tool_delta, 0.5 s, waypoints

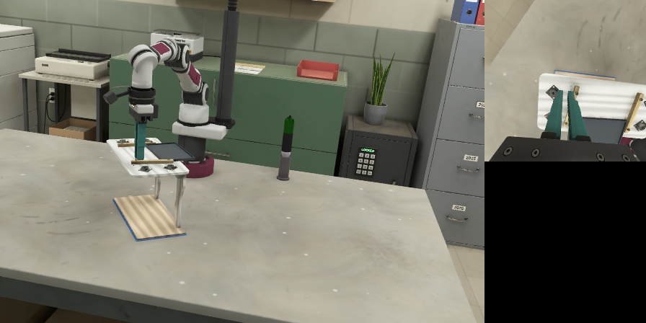R -228 443 1306, -1 100 0, -46 -1 89, 9. Camera 669, 3 32 95, 100 -9 0

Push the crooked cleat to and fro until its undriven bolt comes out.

R497493499500500501553
